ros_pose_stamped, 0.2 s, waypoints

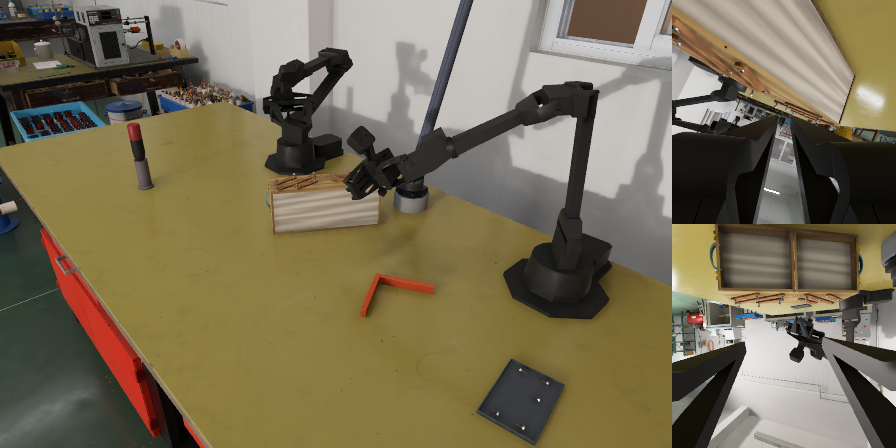R 197 -277 222, 35 88 -32, -93 37 -2, 66. L 264 6 168, 0 -90 -43, 94 15 -31, 11. Camera 1002 781 664, -58 -64 -50, -74 67 1
right_pose: {position: {x: 0.1971, y: -0.2772, z: 0.2216}, orientation: {x: -0.463, y: 0.669, z: 0.320, w: 0.485}}
right_gripper: {position: 0.0660}
left_pose: {position: {x: 0.2636, y: 0.0058, z: 0.1684}, orientation: {x: 0.485, y: 0.694, z: -0.436, w: 0.304}}
left_gripper: {position: 0.0112}

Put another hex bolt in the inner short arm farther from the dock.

right_pose: {position: {x: 0.1968, y: -0.2767, z: 0.2219}, orientation: {x: -0.462, y: 0.668, z: 0.324, w: 0.485}}
left_pose: {position: {x: 0.3003, y: 0.0867, z: 0.1596}, orientation: {x: 0.355, y: 0.794, z: -0.430, w: 0.241}}
